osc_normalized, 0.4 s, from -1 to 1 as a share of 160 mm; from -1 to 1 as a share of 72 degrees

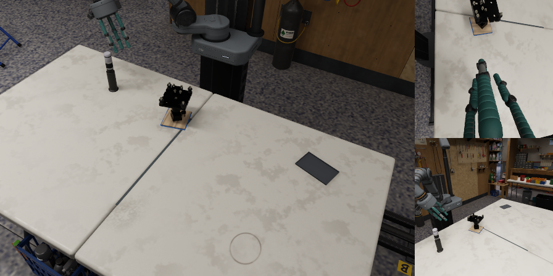R 457 -263 259, 12 46 -88, 68 61 41, 52. Base. Camera 1547 648 1098, -65 -29 -71, -44 90 4

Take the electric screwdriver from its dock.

[0.010, -0.371, -0.090, -0.266, 0.029, 0.124, 0.17, 0.000, 0.000, 0.000]
